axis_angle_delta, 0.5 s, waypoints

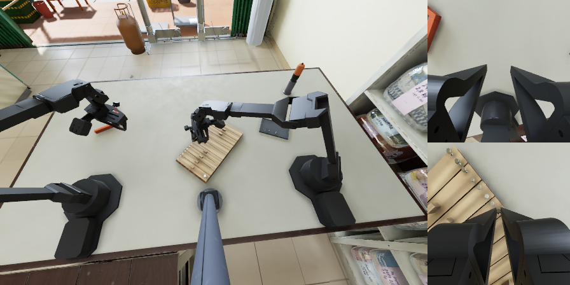R 280 50 44, -7 31 -95, 98 20 0, 6. L 302 342 149, 1 0 -100, -48 -88 -1, 34. Head -6 60. Camera -94 -7 652, 50 -5 -87, -10 -100 0

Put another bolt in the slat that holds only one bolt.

right position: 0.1 0.1 -0.4; rotation: 0.71 -0.49 0.51 0.4; gripper: 0.2
left position: 0.0 0.0 0.0; rotation: 0.12 0.36 -0.92 0.1; gripper: 3.3
